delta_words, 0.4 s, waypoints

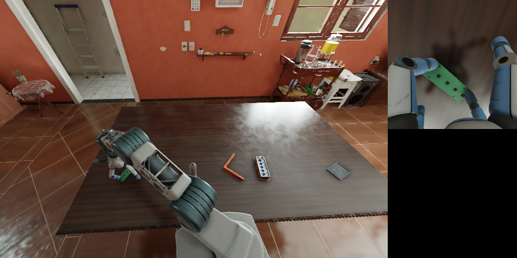R -408 771 445, -1 100 0, 45 0 89, 83, tips 0 -51 157, 102 0 153, 0 51 158, -102 0 153. Base. Head -11 44. Camera 807, 0 70 72, 100 0 0

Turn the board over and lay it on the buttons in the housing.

R right 66 up 45 away 22 cw 1 close 15t500505499i501500500m500492499r499500500
